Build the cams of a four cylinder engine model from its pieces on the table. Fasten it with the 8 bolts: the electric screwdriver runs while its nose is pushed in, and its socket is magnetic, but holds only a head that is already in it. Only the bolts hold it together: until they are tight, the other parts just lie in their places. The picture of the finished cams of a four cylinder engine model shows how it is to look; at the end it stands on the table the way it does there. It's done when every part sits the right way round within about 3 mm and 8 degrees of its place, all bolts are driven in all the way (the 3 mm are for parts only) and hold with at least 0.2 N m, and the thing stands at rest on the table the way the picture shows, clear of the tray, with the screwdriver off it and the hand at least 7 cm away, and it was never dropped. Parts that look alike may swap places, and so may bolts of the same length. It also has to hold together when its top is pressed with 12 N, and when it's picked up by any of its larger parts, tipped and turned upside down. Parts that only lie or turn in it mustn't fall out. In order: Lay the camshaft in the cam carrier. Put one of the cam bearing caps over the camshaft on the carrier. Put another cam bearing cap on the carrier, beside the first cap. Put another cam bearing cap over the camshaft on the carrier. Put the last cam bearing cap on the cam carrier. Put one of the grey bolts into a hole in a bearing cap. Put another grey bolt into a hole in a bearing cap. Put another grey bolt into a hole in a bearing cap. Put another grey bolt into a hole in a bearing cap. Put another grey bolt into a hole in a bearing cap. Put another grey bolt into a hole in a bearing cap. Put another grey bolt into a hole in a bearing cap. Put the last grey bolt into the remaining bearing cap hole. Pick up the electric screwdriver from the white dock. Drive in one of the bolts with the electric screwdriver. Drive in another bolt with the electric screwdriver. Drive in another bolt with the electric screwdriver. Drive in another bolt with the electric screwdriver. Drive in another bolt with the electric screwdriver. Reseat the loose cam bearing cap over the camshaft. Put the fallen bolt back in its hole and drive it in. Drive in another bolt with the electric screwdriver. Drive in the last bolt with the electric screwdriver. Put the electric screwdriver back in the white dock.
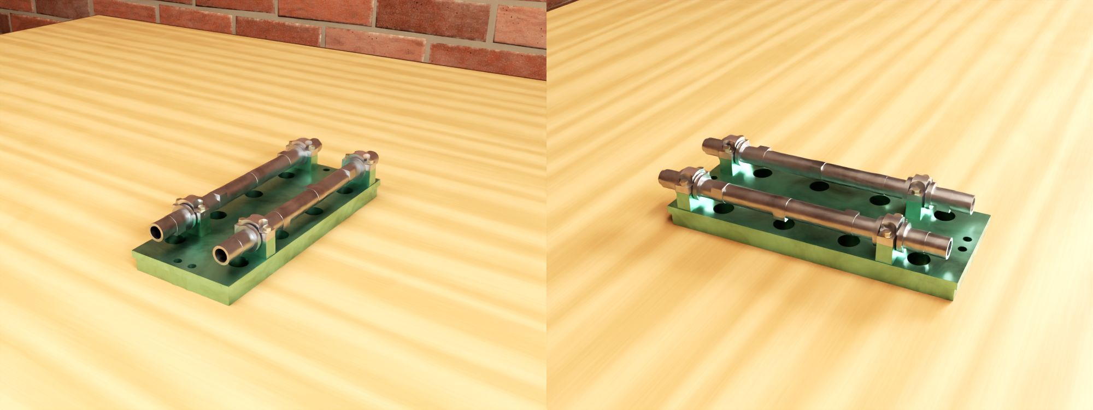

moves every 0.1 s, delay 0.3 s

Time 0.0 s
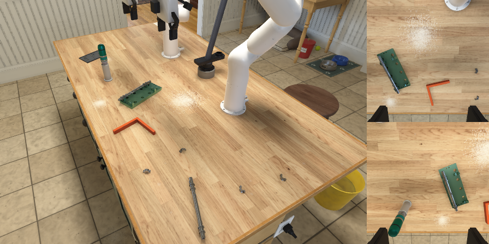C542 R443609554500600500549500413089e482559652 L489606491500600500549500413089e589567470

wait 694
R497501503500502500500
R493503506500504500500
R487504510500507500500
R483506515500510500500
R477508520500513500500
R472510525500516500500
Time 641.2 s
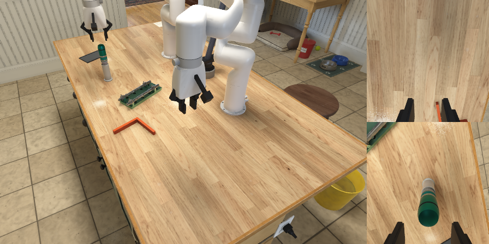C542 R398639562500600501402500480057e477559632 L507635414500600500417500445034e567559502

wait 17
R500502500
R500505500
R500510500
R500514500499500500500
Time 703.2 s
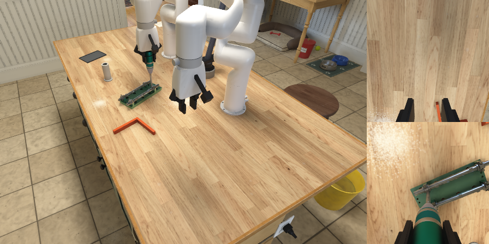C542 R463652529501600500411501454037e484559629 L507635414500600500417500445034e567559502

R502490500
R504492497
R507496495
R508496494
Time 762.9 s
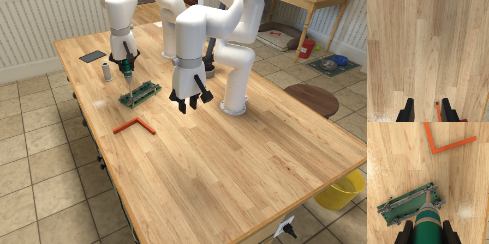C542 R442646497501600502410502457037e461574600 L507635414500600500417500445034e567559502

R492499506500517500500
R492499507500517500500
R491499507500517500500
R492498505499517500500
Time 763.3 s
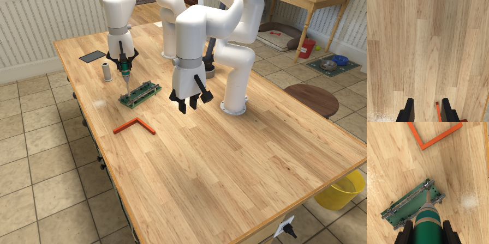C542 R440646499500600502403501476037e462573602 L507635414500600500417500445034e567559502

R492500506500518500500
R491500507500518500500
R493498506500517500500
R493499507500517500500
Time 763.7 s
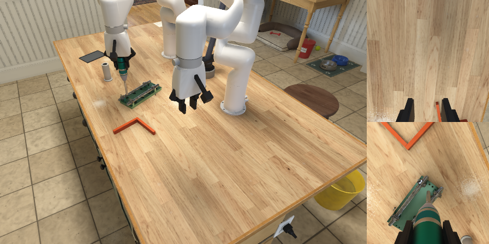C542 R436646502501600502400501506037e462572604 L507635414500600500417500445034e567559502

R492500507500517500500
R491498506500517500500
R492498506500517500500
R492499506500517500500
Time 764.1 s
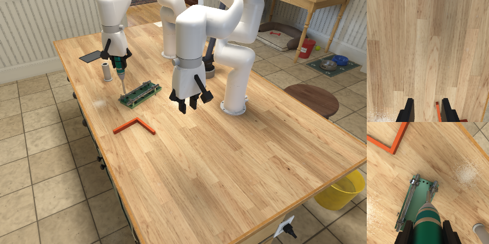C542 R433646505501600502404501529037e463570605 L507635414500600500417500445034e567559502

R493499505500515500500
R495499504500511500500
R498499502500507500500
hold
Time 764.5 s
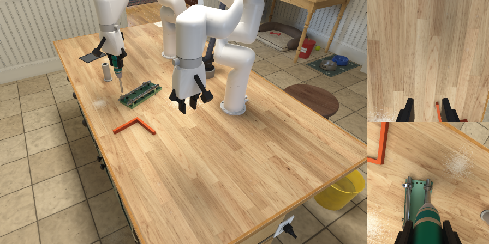C542 R429646508502600501417501555037e463569607 L507635414500600500417500445034e567559502

hold
hold
R500499500
hold
hold
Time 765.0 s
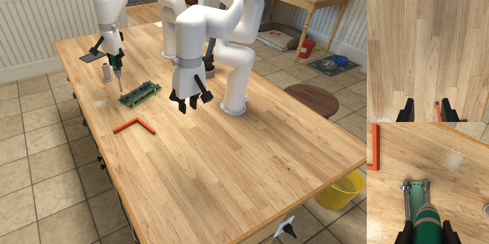C542 R428646508502600501422501562037e464569607 L507635414500600500417500445034e567559502

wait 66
R498501499
R496503497
R496505498
R499504499
R500504499
R500504500
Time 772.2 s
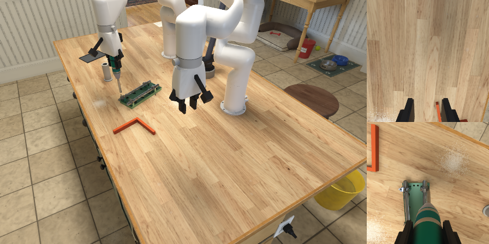C542 R427647508502600501422501562037e463570607 L507635414500600500417500445034e567559502

hold
R500499500
hold
hold
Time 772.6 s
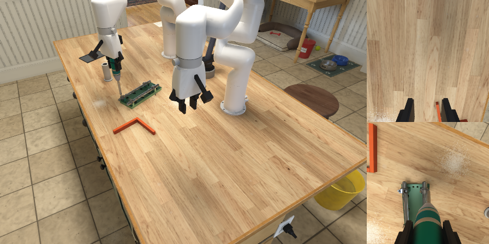C542 R427650508502600501422501562037e462570606 L507635414500600500417500445034e567559502

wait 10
R500499500
R500500500
R500501500
R500501501
R501501501
R501501501
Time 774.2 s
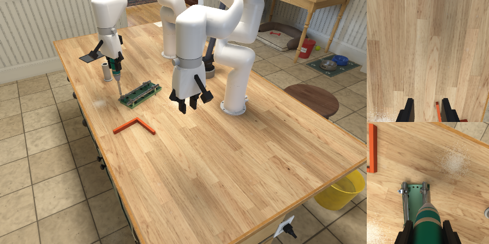C542 R427650508502600501422501562037e463570606 L507635414500600500417500445034e567559502

R500502501
R501503502
R501505502
R501506502
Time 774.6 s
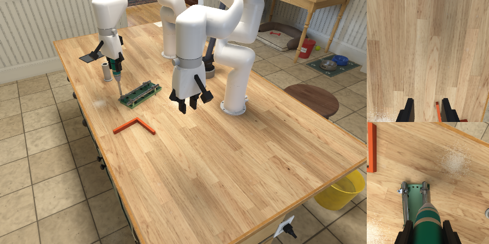C542 R427650508502600501422501562037e463570606 L507635414500600500417500445034e567559502

hold
R501506502
R501507501
hold
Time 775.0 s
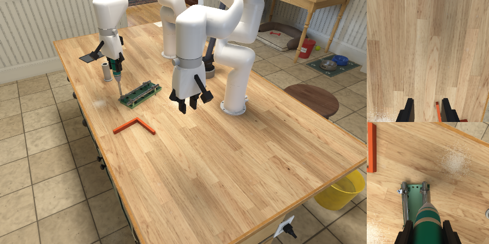C542 R427651508501600500422501562037e463569607 L507635414500600500417500445034e567559502

R501507502
hold
hold
hold
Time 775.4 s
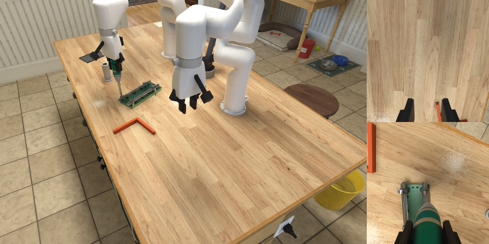C542 R427651508501600500422501562037e463570607 L507635414500600500417500445034e567559502

R500507502
hold
hold
hold
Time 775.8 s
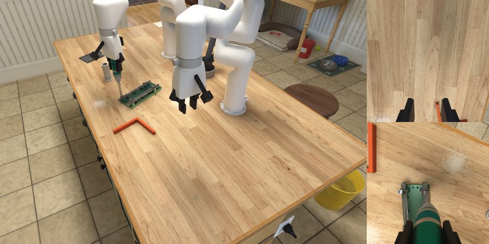C542 R427651508501600500422501562037e463569607 L507635414500600500417500445034e567559502

R501507502
hold
hold
hold
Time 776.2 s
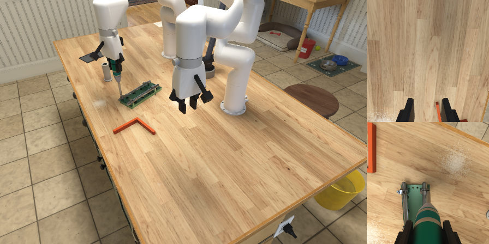C542 R427651508501600500422501562037e463569607 L507635414500600500417500445034e567559502

R500507502
hold
hold
hold
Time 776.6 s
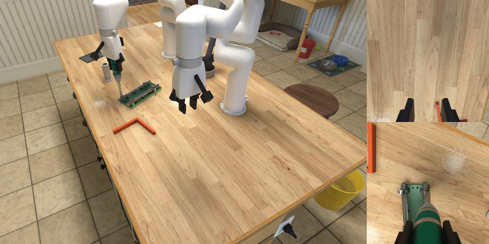C542 R427652508501600500422501562037e463569607 L507635414500600500417500445034e567559502

hold
R501507502
hold
hold
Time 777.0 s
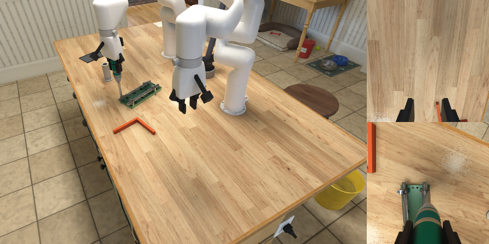C542 R427652508501600500422501562037e463570607 L507635414500600500417500445034e567559502

hold
R500507502
hold
hold
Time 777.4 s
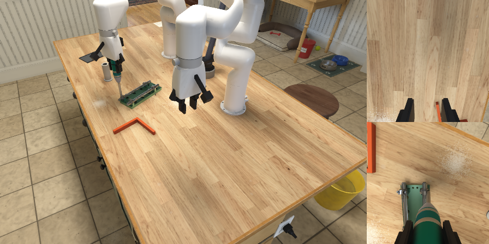C542 R427652508501600500422501562037e463570607 L507635414500600500417500445034e567559502

hold
R501507502
hold
hold
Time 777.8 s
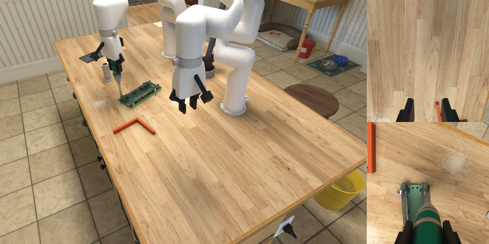C542 R427652508501600500422501562037e463570607 L507635414500600500417500445034e567559502

hold
R500507502
hold
hold
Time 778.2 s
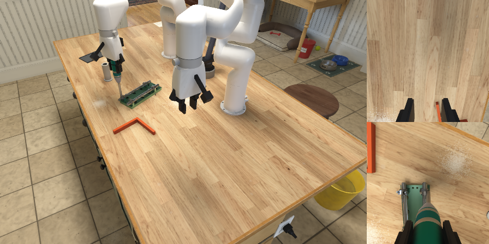C542 R427652508501600500422501562037e463570607 L507635414500600500417500445034e567559502

R501507501
hold
hold
R500507502
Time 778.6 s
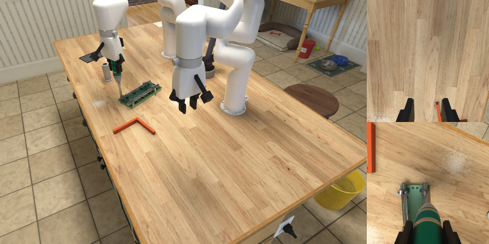C542 R427652508501600500422501562037e463570607 L507635414500600500417500445034e567559502

hold
hold
R501507502
hold
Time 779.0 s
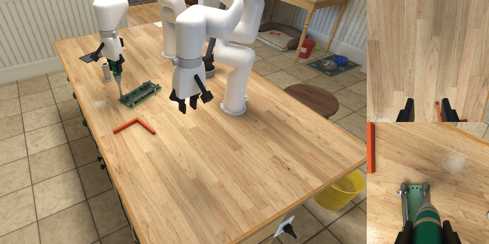C542 R427653508501600500422501562037e463570606 L507635414500600500417500445034e567559502

hold
R500507502
hold
hold
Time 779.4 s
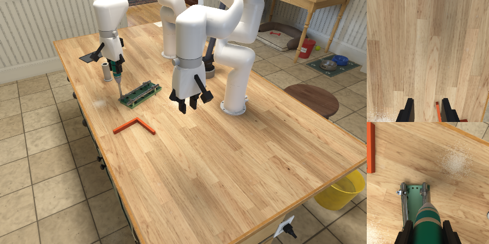C542 R427653508501600500422501562037e463570607 L507635414500600500417500445034e567559502

hold
hold
hold
hold
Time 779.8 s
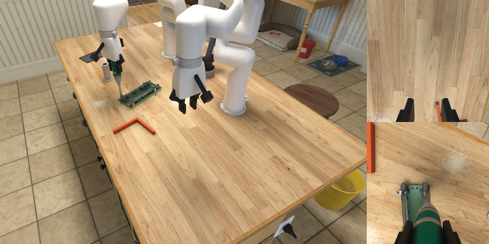C542 R427653508501600500422501562037e463570607 L507635414500600500417500445034e567559502

hold
hold
hold
hold
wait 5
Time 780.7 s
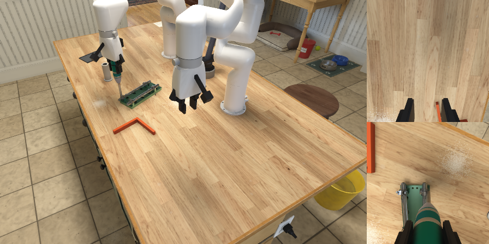C542 R427653508501600500422501562037e463570607 L507635414500600500417500445034e567559502

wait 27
R501504501
R501502501
R500500500
R500499500
R500499500
R500498500
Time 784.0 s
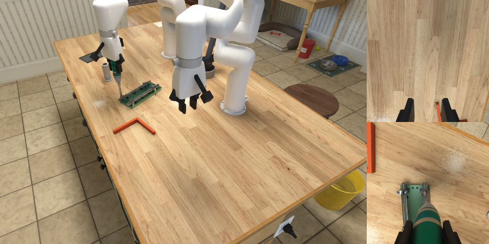C542 R427652508501600500422501562037e463570606 L507635414500600500417500445034e567559502

R500497499
R500496499
R500495499
R500494500
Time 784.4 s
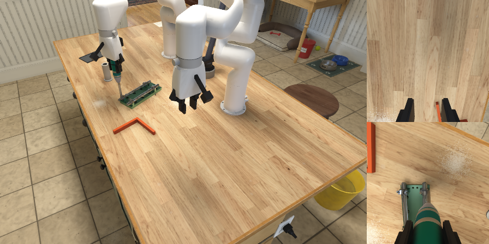C542 R427652508501600500422501562037e463570606 L507635414500600500417500445034e567559502

R500492500
R500492500
R500494501
R501493501
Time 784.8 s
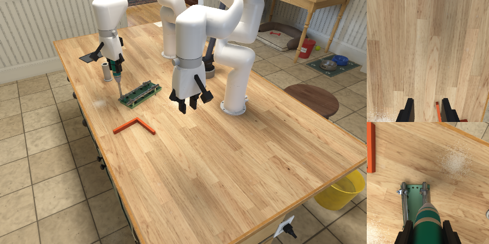C542 R427651508502600501422501562037e463570606 L507635414500600500417500445034e567559502

R502493499
R504495497
R508497495
R510496494
